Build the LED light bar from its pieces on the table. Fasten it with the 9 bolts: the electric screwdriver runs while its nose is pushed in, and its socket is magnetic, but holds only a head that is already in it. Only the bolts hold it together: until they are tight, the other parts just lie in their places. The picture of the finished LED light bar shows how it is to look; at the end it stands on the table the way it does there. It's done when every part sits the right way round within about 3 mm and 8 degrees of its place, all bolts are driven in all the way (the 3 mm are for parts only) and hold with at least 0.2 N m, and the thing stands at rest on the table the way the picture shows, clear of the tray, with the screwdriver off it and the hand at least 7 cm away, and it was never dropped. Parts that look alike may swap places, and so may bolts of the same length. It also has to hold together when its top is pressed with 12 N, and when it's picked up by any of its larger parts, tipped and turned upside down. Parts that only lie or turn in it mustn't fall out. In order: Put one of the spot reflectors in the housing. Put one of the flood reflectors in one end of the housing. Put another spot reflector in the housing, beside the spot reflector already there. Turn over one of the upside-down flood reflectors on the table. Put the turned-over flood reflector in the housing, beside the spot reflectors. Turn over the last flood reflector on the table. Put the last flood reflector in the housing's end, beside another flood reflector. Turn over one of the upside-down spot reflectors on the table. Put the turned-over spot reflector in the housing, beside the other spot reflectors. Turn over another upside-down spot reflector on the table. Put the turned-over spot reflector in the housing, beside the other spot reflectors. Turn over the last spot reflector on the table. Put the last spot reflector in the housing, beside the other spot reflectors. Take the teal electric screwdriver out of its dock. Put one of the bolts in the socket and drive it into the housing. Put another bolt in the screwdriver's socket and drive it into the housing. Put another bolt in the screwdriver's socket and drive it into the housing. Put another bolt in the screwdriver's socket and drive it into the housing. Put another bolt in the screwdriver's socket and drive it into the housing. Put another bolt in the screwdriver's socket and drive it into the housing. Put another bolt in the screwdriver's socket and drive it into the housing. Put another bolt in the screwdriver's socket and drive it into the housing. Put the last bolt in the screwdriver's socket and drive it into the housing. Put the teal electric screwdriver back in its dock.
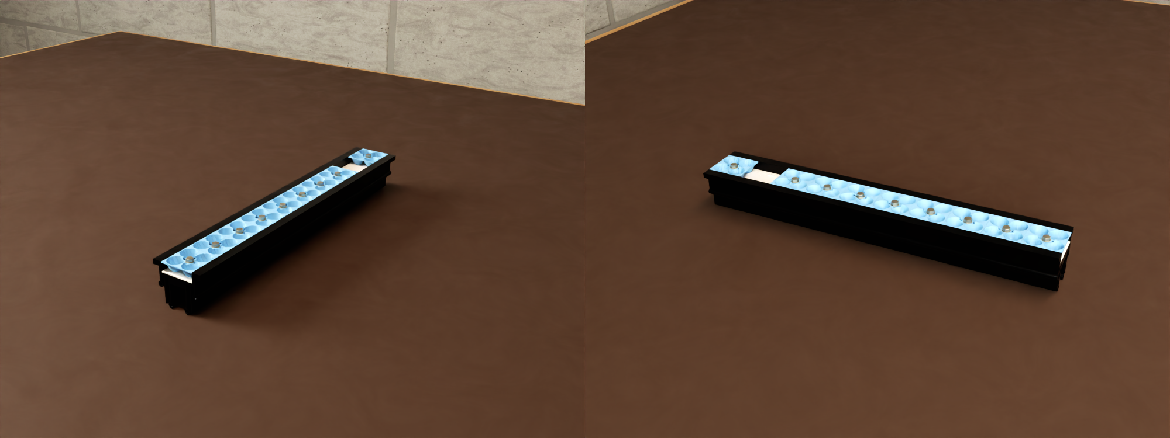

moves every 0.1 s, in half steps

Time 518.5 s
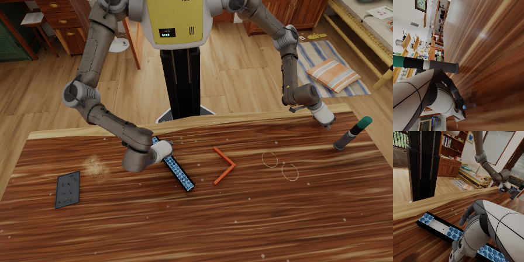C556 R458701353485597521577499564023t515523622i517579623m507547580r489544571e388642385 L656713401552578534450496586000t518457622i520439623m507451567r488453560e611654493

L496500499511502482500
L496502501511500482500
L496502501509500482500
L496502501508500485500
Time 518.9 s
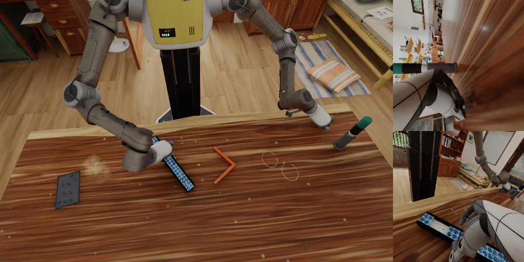C556 R458701353485597521577499564023t515523622i517579623m507547580r489544571e388642385 L656714401561569539450496586000t518457622i520439623m507451567r488453560e610656490

L496504501508500487500
L496506501507500489500
L498508501
L499506503
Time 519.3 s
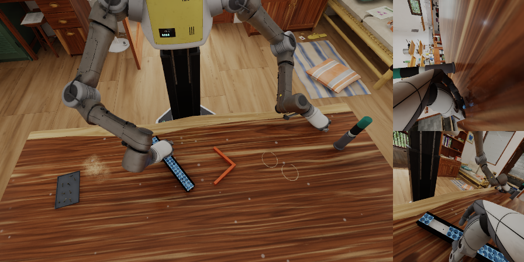C556 R458701353485597521577499564023t515523622i517579623m507547580r489544571e388642385 L656715401567562542449496586000t518457622i520439623m507451567r488453560e608658487

L499504503
Le503496495
hold
hold
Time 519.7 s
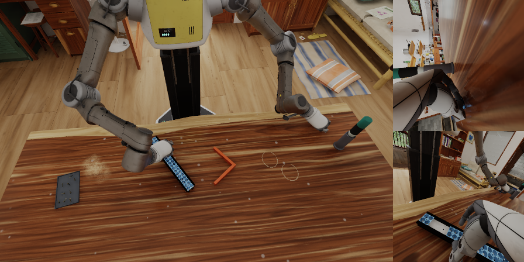C556 R457701353485597521577499564023t515523622i517579623m507547580r489544571e388642385 L656716401567562542450496586000t518458623i520440623m507451567r488453560e609658487

hold
Li500507497
hold
hold
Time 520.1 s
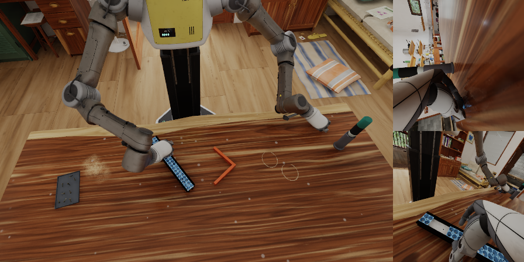C556 R458701353485597521577499564023t515523622i517579623m507547580r489544571e388642385 L656716401567562542450496586000t518458623i519439623m507451567r488453560e609658487

hold
hold
hold
L494498500
L491498497
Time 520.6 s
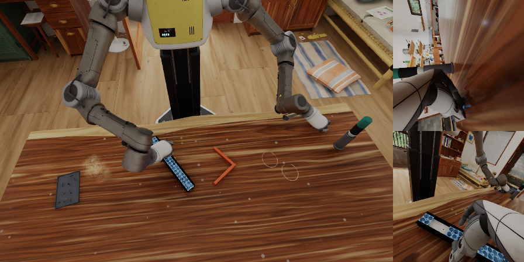C556 R458701353485597521577499564023t515523622i517579623m507547580r489544571e388642385 L656716401567562542450496586000t518457622i519439623m507451567r488453560e609658487

L488498495
L491498497
L493498498
hold
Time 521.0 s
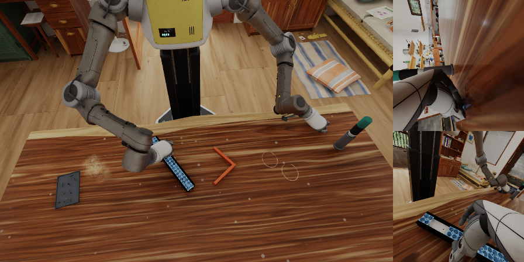C556 R458701353485597521577499564023t515523622i517579623m507547580r489544571e388642385 L654716400567562542450496586000t518457622i519439623m507451567r488453560e608658486

L496498501
hold
hold
Lt502492497
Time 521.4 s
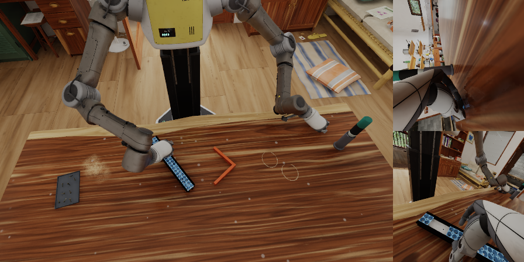C556 R458701353485597521577499564023t515523622i517579623m507547580r489544571e388642385 L654716400567562542450496586000t518457622i519439623m507451567r488453560e608659486

hold
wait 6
Li502508496
Lt501495498i501505497
L496498501t500499499i500501499
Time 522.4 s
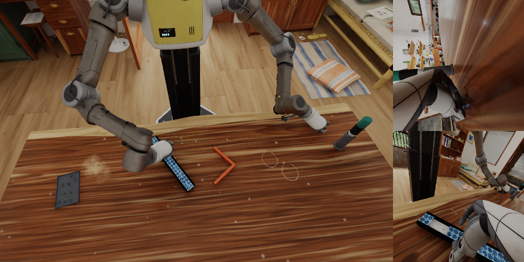C556 R458701353485597521577499564023t515523622i517579623m507547580r489544571e388642385 L654716400567562542450496586000t518457623i519439623m507451567r488453560e608659486

L493498498t500501500i500499500
L490496495i500499500
L486494494
L483494493t500502500i500498500m500500501r500501501
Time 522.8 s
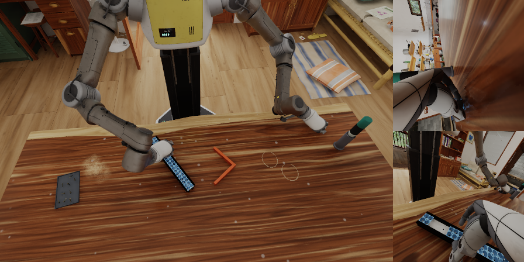C556 R458701353485597521577499564023t515523622i517579623m507547580r489544571e388642385 L652716399567562542449496586000t518458622i519438623m507451567r488453560e607659485

L482492491t499504500i499497500m500501505r500502505
L482486491498500501500t499507500i499494501m500501506r501503507
L486480494497500503500t499503500i499498501m500500506r501502507
L491480499492500513500t499505500i499496500m500500503r500501506
